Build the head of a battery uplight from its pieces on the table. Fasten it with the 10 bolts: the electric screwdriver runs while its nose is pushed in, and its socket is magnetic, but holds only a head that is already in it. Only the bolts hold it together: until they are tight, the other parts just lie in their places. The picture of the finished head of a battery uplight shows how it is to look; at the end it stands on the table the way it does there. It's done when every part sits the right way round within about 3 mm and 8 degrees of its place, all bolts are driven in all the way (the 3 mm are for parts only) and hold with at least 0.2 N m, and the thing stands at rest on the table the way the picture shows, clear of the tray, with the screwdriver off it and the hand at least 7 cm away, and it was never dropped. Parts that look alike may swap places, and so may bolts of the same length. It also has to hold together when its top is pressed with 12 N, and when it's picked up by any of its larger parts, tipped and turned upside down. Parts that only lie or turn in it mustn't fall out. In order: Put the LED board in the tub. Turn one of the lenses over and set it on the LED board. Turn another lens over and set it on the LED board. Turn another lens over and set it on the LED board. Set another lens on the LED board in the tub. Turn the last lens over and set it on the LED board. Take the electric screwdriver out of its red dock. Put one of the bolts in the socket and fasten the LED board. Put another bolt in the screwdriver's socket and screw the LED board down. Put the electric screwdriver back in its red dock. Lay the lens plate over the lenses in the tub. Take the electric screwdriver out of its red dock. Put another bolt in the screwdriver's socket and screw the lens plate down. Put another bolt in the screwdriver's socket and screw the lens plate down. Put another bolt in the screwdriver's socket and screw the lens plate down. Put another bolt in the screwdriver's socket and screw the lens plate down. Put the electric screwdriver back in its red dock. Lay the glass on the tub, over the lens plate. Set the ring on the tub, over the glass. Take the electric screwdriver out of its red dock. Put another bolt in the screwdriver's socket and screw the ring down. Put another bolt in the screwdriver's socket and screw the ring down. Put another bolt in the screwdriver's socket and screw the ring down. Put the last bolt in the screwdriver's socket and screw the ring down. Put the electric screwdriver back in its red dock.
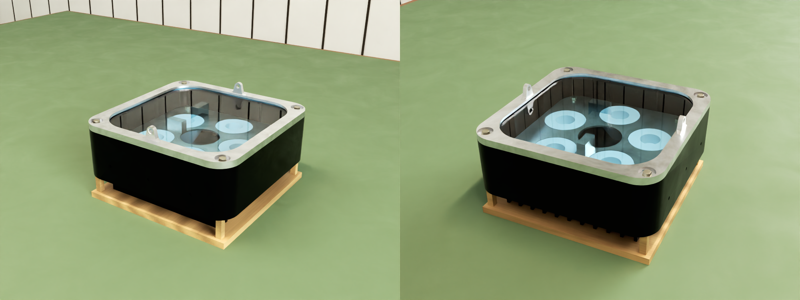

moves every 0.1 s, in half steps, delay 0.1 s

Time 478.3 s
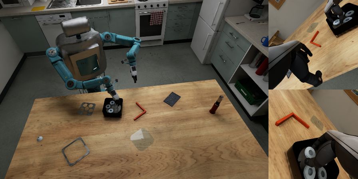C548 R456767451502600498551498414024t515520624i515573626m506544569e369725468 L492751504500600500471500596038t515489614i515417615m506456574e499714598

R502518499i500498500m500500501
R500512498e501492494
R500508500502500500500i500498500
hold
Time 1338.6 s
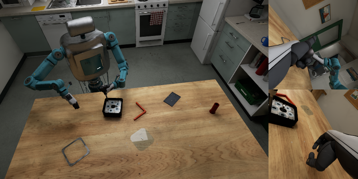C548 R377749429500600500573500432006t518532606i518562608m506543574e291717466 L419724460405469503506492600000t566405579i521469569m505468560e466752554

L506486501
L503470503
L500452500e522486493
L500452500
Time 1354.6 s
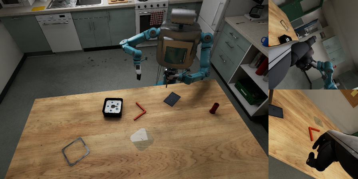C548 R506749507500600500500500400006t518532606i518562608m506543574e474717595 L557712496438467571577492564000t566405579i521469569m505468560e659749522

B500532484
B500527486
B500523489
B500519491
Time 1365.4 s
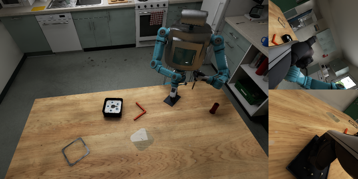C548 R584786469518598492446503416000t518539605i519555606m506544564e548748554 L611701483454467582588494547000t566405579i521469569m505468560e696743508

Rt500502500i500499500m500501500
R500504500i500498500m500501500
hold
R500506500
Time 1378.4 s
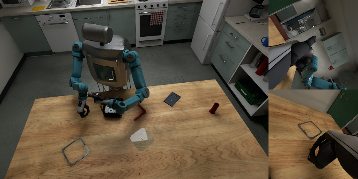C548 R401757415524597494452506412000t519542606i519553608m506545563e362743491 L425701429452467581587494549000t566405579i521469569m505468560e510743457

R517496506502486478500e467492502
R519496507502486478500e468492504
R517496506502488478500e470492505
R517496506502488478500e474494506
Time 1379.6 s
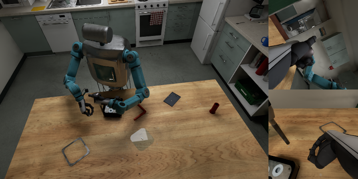C548 R413754420565576508485523404000t519542606i519553608m506545563e348741496 L425701429452467581587494549000t566405579i521469569m505468560e510743457

R507500506499490481500
R505498505497490481500
R505498505497492481500
R502500507497492481500
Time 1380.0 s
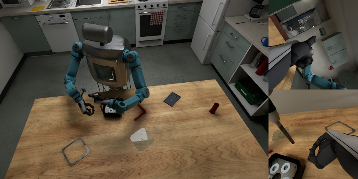C548 R415753422574566512496523403000t519542606i519553608m506545563e348744499 L425701429452467581587494549000t566405579i521469569m505468560e510743457

R502500507497492481500
R500498506497492481500i504483486
R500498506497492479500t501515490
R499500506497492479500
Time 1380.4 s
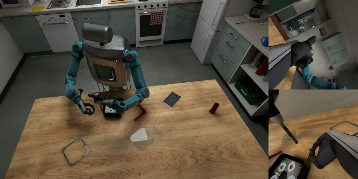C548 R416752423582555515505520402000t519542606i519553608m506545563e348746502 L425701429452467581587494549000t566405579i521469569m505468560e510743457

R499500506497492481500
R497500505497494479500
R494498507497494479500
R492498506497494479500
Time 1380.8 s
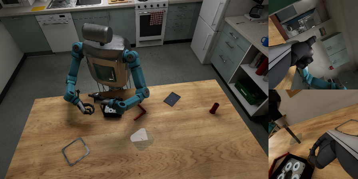C548 R415752424589542519513516402000t519542606i519553608m506545563e349749505 L425701429452467581587494549000t566405579i521469569m505468560e510743457

R492498506497494479500
R490500506497494479500
R488500507498496477500
R486500507498496477500 L496496501
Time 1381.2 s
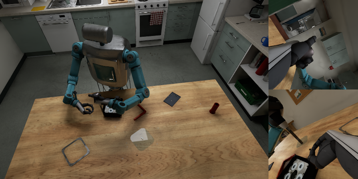C548 R414751426593528522520511403000t519542606i519553608m506545563e350751508 L425701429452467581587494549000t566405579i521469569m505468560e510743457

R484500506498496475500 L486488507500502500500
R481498503499494473500e500502502 L470478513500506500500
R478500505499494473500 L447464520498508500500
R472500503501496473500 L430454523498510500500
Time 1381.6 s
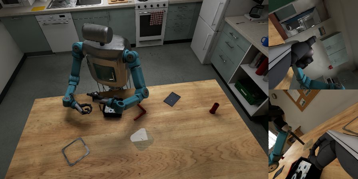C548 R411750427596510525525505403000t519542606i519553608m506545563e352752510 L422698431454467582588494547000t566405579i521469569m505468560e508742455

R472500505502496469500 L423448528500512500500
R470500503502496469500 L418446529500512498500
R474502504500496475500 L420446529499512498500
R481502503501498480500 L430450525498510500500
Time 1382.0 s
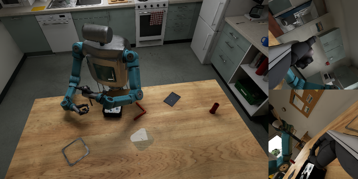C548 R404749428595489528528500404000t519542606i519553608m506545563e355753509 L406688437461467586592494539000t566405579i521469569m505468560e495738448

R489500503502498486500 L447464520500506500500
R493500502 L468480510500504500500
L487490503
R500500500500500500500
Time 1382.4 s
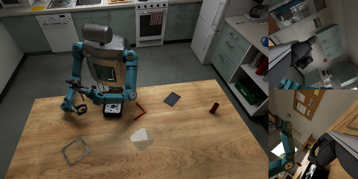C548 R401749429593479529529497404000t519542606i519553608m506545563e356753508 L395680441467467588594494533000t566405579i521469569m505468560e484733444

hold
R500500500
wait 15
Rt501515491
hold
hold
hold
hold
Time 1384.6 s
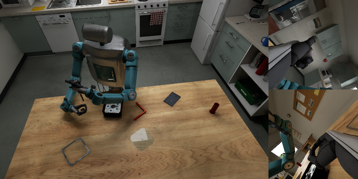C548 R401749429593479529529497404000t519542607i519553608m506545563e356753508 L394680441467467588594494533000t566405579i521469569m505468560e483733444

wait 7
L500502502500502500500
L502506500500508500500
L507512498498518500500
L513522497499532498500
L516530500499542498500
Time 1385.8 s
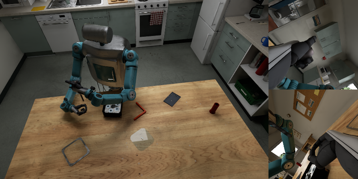C548 R401749429593479529529497404000t519542607i519553608m506545563e356753508 L395681441473467590596494527000t566405579i521469569m505468560e482732444

L516534502498546500500
L516536502500542500500
L514534502500532500500
L510530501498522501500
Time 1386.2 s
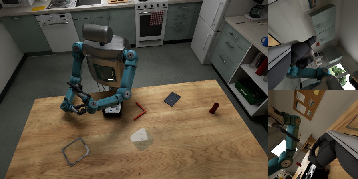C548 R401749429593479529529497404000t519542607i519553608m506545563e356753508 L400689441502466594600493495000t566405579i521469569m505468560e473727442

L504526501
L500520500
L500514500
L500508500
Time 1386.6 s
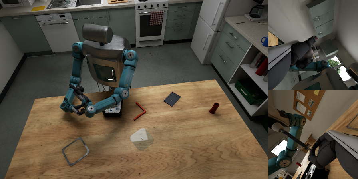C548 R401749429593479529529497404000t519542607i519553608m506545563e356753508 L401694441511467594599493486000t566405579i521469569m505468560e470726443

Rt500515491
hold
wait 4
Ri504483485
hold
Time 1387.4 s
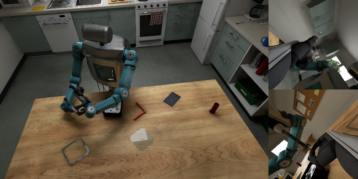C548 R401749429593479529529497404000t519542607i519553608m506545563e356753508 L401696441511467594599493486000t566405579i521469569m505468560e470726443

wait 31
Rt500514491
hold
hold
hold
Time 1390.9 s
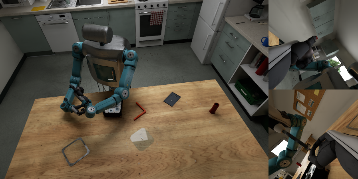C548 R401749429593479529529497404000t519542607i519553608m506545563e356753508 L401696441511467594599493486000t566405579i521469569m505468560e470726443

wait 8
R500498500498500500500
R500494500493500504500
R499492498490500508500e489492495
R499490498492500508500
R500490500492500506500
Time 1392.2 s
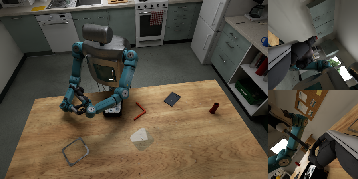C548 R401748429594484530530493405000t519542607i519553608m506545563e355752507 L401696441511467594599493486000t566405579i521469569m505468560e470726443

hold
R500496500
hold
R500498502
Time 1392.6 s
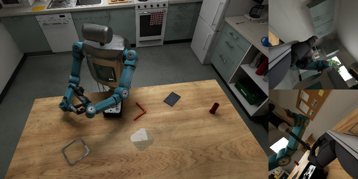C548 R401747429594486531530491405000t519542607i519553608m506545563e354752507 L401696441511467594599493486000t566405579i521469569m505468560e470726443

R498498501
hold
R497498497
hold
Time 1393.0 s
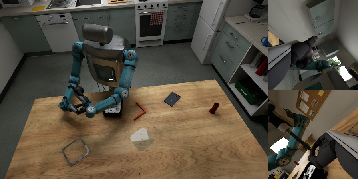C548 R400747429594486531530491405000t518542606i519553608m506545563e354752507 L401696441511467594599493486000t566405579i521469569m505468560e470726443

R503500497
R504500499
R504500501
hold
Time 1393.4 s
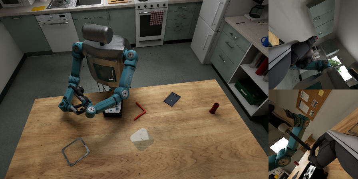C548 R401747428594486531530491405000t518542606i519553608m506545563e354752507 L401696441511467594599493486000t566405579i521469569m505468560e470726443

R501500504
R499498504
hold
R498500501
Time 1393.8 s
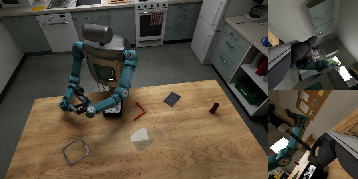C548 R401747429594486531530491405000t518542606i519553608m506545563e354752508 L401696441511467594599493486000t566405579i521469569m505468560e470726443

R498502500
R499500498
R501500496
hold
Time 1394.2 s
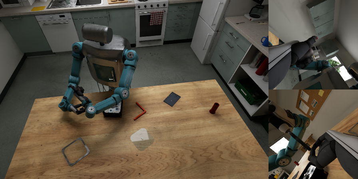C548 R400747429594486531530491405000t518542606i519553608m506545563e354752507 L401696441511467594599493486000t566405579i521469569m505468560e470726443

R502498500
hold
hold
hold
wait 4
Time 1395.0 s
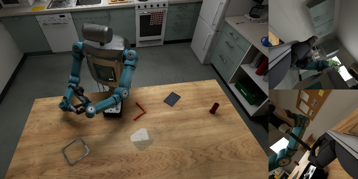C548 R401746428594486531530491405000t518542606i519553608m506545563e354752507 L401696441511467594599493486000t566405579i521469569m505468560e470726443

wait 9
R498500500t501513492i504484486
Rt500506497i501492494
Rt500499500i501500500
Ri500501500
Rt500498500i500502500
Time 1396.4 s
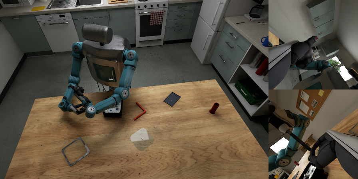C548 R401746428594486531530491405000t518541607i519553608m506545563e354752507 L401696441511467594599493486000t566405579i521469569m505468560e470726443

Rt500497500i500503500
Rt500494500i499505500m500499503
Rt500493500i499506500m500499507
Rm500498507
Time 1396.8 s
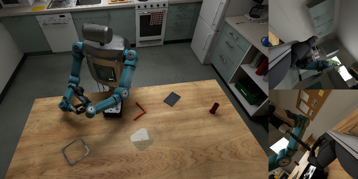C548 R400746428594486531530491405000t518538607i519557608m506545563e354752507 L401696441511467594599493486000t566405579i521469569m505468560e470726443

Rm500500506
Rm500500505
Rm500500502
Rm500500502
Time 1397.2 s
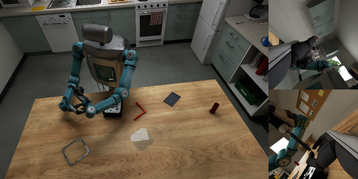C548 R400746428594486531530491405005t518533607i518561608m506543572e354752507 L401696441511467594599493486000t566405579i521469569m505468560e470726443

hold
hold
R500504502
R500508502
R502512500
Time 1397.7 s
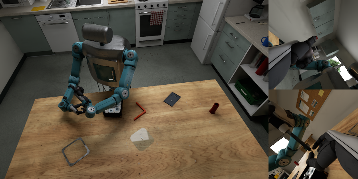C548 R400747428594486531530491405005t518532607i518561608m506543574e354752507 L401696441511467594599493486000t566405579i521469569m505468560e470726443

R502516500
R500514500
R498508500
R500504500m500500501
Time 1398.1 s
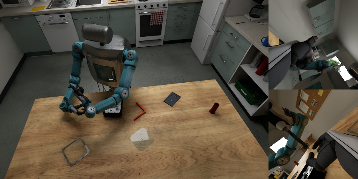C548 R401750429594486531530491405005t518532607i518561608m506543574e355752507 L401696441511467594599493486000t566405579i521469569m505468560e470726443

R500502500
hold
hold
hold
hold
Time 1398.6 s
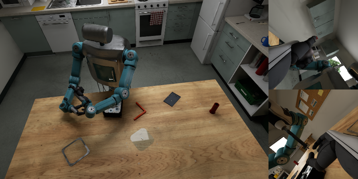C548 R400750428594486531530491405005t518532607i518561608m507543574e355752507 L401696441511467594599493486000t566405579i521469569m505468560e470726443

hold
hold
hold
hold
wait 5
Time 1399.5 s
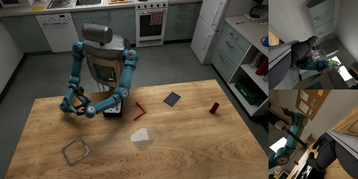C548 R400750428594486531530491405005t518532607i518561608m507543574e355752507 L401696441511467594599493486000t566405579i521469569m505468560e470726443

hold
hold
hold
hold
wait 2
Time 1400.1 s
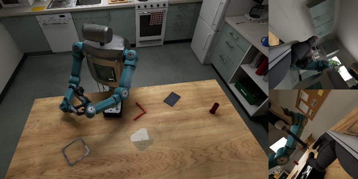C548 R400750428594486531530491405005t518532607i518561608m507543574e355752507 L401696441511467594599493486000t566405579i521469569m505468560e470726443

hold
hold
hold
hold
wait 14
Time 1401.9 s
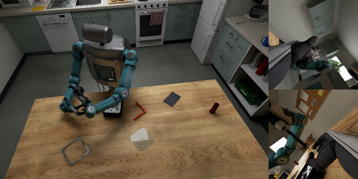C548 R400750428594486531530491405005t518532607i518561608m507543574e355752507 L401696441511467594599493486000t566405579i521469569m505468560e470726443

hold
hold
hold
hold
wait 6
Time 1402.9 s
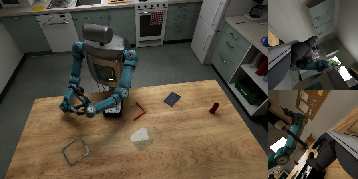C548 R400750428594486531530491405005t518532607i518561608m507543574e355752507 L401696441511467594599493486000t566405579i521469569m505468560e470726443

hold
hold
hold
hold
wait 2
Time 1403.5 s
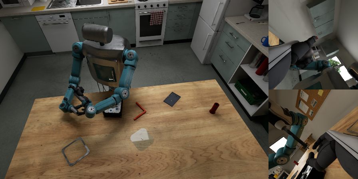C548 R400750428594486531530491405005t518532607i518561608m507543574e355752507 L401696441511467594599493486000t566405579i521469569m505468560e470726443

hold
L500496500
R500504500 L501490502
R500508500 L501480502
R498512501500502502500 L500470502
R489514503498502508500 L506466500500496500500e517494492
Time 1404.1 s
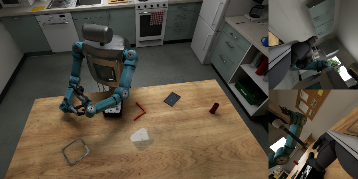C548 R400751428594486531530491405005t518532607i518561608m507543574e355752506 L402694442511467594599493486000t566405579i521469569m505468560e470726443

R470510511495506519500 L527476499500488500500
R454500519492510533500 L554492499500476500500
R438492525491512545500 L580500502500464500500
R429488527490514553500 L596504504498458501500
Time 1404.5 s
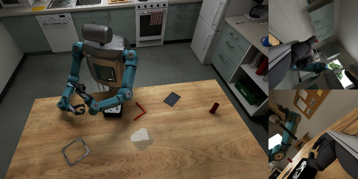C548 R394754431596501526526492404005t518532607i518561608m507543574e349752511 L407689441502467594600493495000t566405579i521469569m505468560e479729442

R427488529490516555500 L602508505498456501500
R426488531490514555500 L599510507500458502500
R424488530492514556500 L597512508500462502500
R424488530494514554500e428450548 L591522507500468500500e606512571
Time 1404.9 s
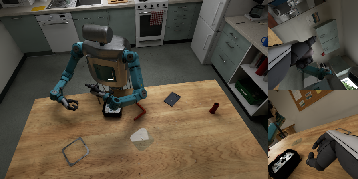C548 R379753436590542514518495402005t518532607i518561608m507543574e332748523 L427690442471467590596494528000t566405579i521469569m505468560e508740453

R424488530494512554500 L579538506500480500500
R427488529496512557500 L569552503498490501500
R427490527498512557500 L562562501
R429490527498512555500 L555564504
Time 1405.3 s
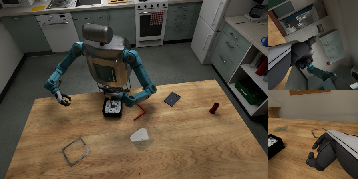C548 R361752443565576504510497401005t518532607i518561608m507543574e318736533 L444698442455467583589494545000t566405579i521469569m505468559e526743467

R430492530500512556500 L543562503
R432496530502512556500 L526558503
R433496526503512554500 L512552501
R439496520502510548500 L502544500
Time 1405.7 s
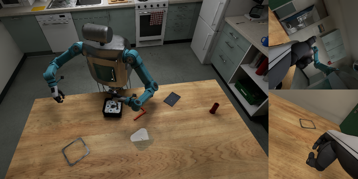C548 R344751449528596499501499400005t518532607i518561608m507543574e310726540 L454712443455467583589494545000t566405579i521469569m505468559e530745475

R453496513501506535500 L498530500
R473498508503504521500 L498516500
R489500503501502511500 L500506502
L500502502
